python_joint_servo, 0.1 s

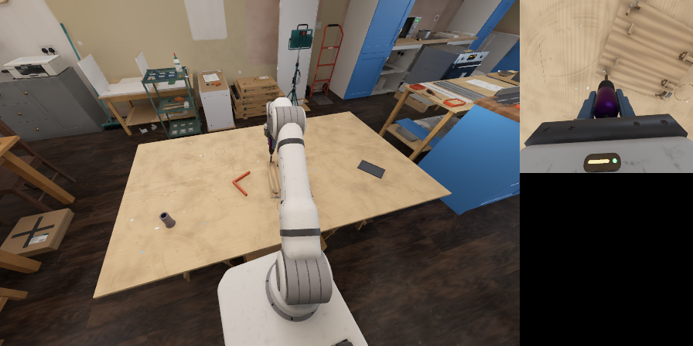R joints 16 59 58 -1 62 -117, 742 -199 177, 0 -1 -100, -98 -19 0, 35. Torso joints 554. Base. Head -19 48. Camera -1 125 824, 63 -21 -74, -32 -95 0
arm.servo_j([0.280, 1.033, 1.015, -0.015, 1.090, -2.037])
arm.gripper.move(0.035)
torso.move(0.554)
base.move(0.000, 0.000, 0.000)
head.move(-0.324, 0.836)

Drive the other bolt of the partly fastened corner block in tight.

arm.servo_j([0.279, 1.032, 1.021, -0.015, 1.084, -2.036])
arm.gripper.move(0.000)
head.move(-0.321, 0.836)
